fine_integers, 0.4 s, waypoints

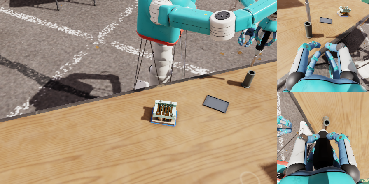R 530 -179 270, 0 0 -100, -45 -90 0, 27, tips 0 -20 123, 21 0 123, 0 20 122, -19 0 123. L 473 -21 144, -8 -89 -45, -62 -31 72, 20, tips 0 17 123, 17 0 123, 0 -17 123, -17 0 123. Base. Camera 363 -1291 922, -27 64 -72, 92 39 1
53023,-17929,26955,-30563,7182,-40,2688,0,-2022,12271,2091,0,12278,0,2006,12233,-1924,0,12263,47334,-2144,14357,19206,-7233,3436,2026,0,1686,12331,1724,0,12331,0,-1679,12333,-1722,0,12297,0,0,0

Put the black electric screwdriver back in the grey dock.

54271,-19324,25689,-30707,6240,-70,1231,100,270,10975,-1406,100,9879,400,-1199,10130,1275,100,10063,47306,-2134,14378,19204,-7237,3441,2009,0,1710,12362,1771,0,12331,0,-1711,12346,-1730,0,12371,0,1,-4
